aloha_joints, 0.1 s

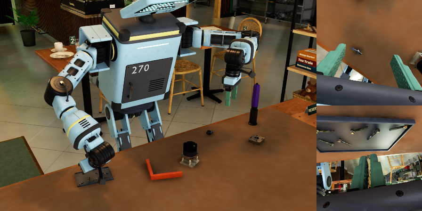R joints 91 52 -108 71 102 -100 10, 354 -439 44, -71 -4 -70, 12 -99 -7, 6. L joints 106 54 -89 117 88 -90 92, 429 247 224, 0 0 -100, 50 -87 0, 80. Torso joints 464. Camera 1559 -826 870, -78 47 -40, 52 86 -1
[1.855, 0.950, -1.546, 2.037, 1.541, -1.569, 1.608, 0.73, 1.580, 0.906, -1.878, 1.241, 1.782, -1.743, 0.169, 0.06, 0.464]

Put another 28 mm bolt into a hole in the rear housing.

[1.854, 0.950, -1.546, 2.037, 1.540, -1.568, 1.608, 0.73, 1.595, 0.915, -1.824, 1.335, 1.826, -1.707, 0.115, 0.03, 0.465]
